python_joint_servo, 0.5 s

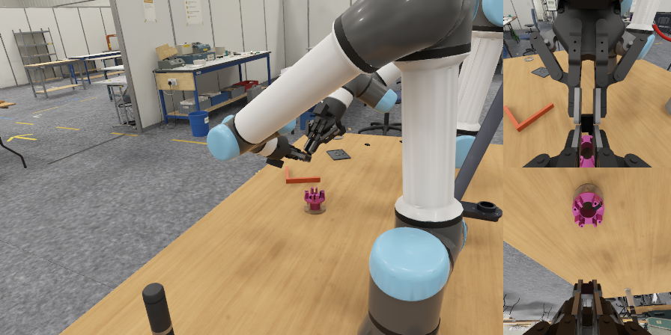R joints 24 -8 135 163 64 -32, 384 -12 230, 30 61 -73, -90 43 -2, 14. L joints 9 6 119 100 34 -118, 401 24 203, -36 -78 -50, -91 42 0, 13. Camera 34 938 586, 48 -79 -38, -87 -49 -8
right.servo_j([0.421, -0.134, 2.355, 2.843, 1.116, -0.566])
right.gripper.move(0.014)
left.servo_j([0.166, 0.096, 2.075, 1.750, 0.591, -2.067])
left.gripper.move(0.013)

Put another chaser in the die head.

right.gripper.move(0.008)
left.servo_j([0.156, 0.092, 2.069, 1.727, 0.595, -2.084])
left.gripper.move(0.025)
